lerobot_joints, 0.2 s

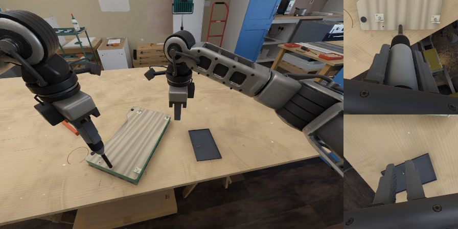R joints 82 8 -72 82 -101 105 -20, 456 9 159, 0 0 -100, 100 1 0, 14. L joints 94 63 -76 131 -76 101 40, 317 219 204, 0 -2 -100, -49 -87 2, 32. Torso joints 337. Base. Head 4 42. Camera 123 5 457, 74 5 -67, 7 -100 0
{"right_j1.pos": 81.9, "right_j2.pos": 8.3, "right_j3.pos": -71.9, "right_j4.pos": 81.7, "right_j5.pos": -100.9, "right_j6.pos": 105.3, "right_j7.pos": -19.6, "right_grip.pos": 13, "left_j1.pos": 94.3, "left_j2.pos": 63.3, "left_j3.pos": -75.9, "left_j4.pos": 131.0, "left_j5.pos": -76.1, "left_j6.pos": 101.0, "left_j7.pos": 39.9, "left_grip.pos": 29, "t1.pos": 336.7, "forward.pos": 0.0, "left.pos": 0.0, "turn_left.pos": 0.0, "pan.pos": 4.0, "tilt.pos": 42.0}

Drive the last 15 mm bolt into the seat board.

{"right_j1.pos": 82.0, "right_j2.pos": 8.2, "right_j3.pos": -71.9, "right_j4.pos": 81.5, "right_j5.pos": -100.8, "right_j6.pos": 105.4, "right_j7.pos": -19.7, "right_grip.pos": 13, "left_j1.pos": 94.5, "left_j2.pos": 63.1, "left_j3.pos": -76.1, "left_j4.pos": 131.0, "left_j5.pos": -76.5, "left_j6.pos": 101.6, "left_j7.pos": 39.4, "left_grip.pos": 0, "t1.pos": 336.4, "forward.pos": 0.0, "left.pos": 0.1, "turn_left.pos": 0.0, "pan.pos": 3.8, "tilt.pos": 42.0}
